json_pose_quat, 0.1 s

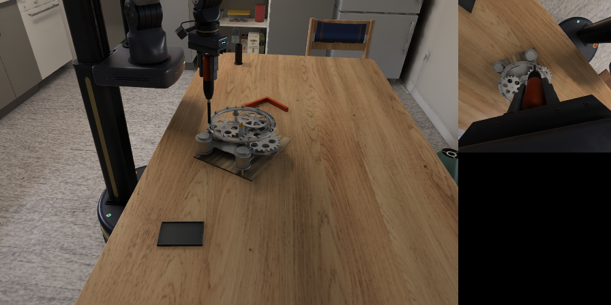R 342 -284 1044, -1 0 -100, -87 50 1, 33. Base. Camera 514 -1245 1439, -9 81 -57, 99 12 1
{"arm": {"position": [0.342, -0.284, 1.044], "rotation": [0.005, 0.500, -0.866, -0.004], "gripper": 0.033}, "base": [0.000, 0.000, 0.000]}

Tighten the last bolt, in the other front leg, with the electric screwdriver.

{"arm": {"position": [0.343, -0.285, 1.044], "rotation": [0.003, 0.499, -0.867, 0.003], "gripper": 0.000}}
